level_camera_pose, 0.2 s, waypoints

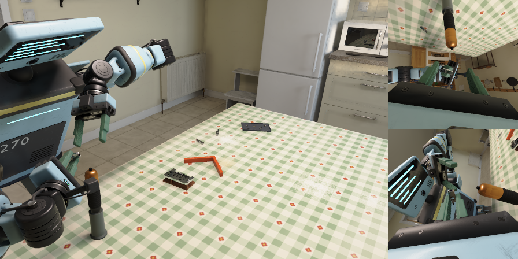R -290 390 665, -8 -6 99, 47 88 9, 13. L -265 374 744, 5 63 -77, 95 -28 -17, 66. Base. Camera 1429, 1 41 91, 100 -3 0
R427597416492494599547588509013 L434594436505563423595472483066 B500500500

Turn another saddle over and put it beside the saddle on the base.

R427597416492494599547588509009 L431591434502562421588462472066
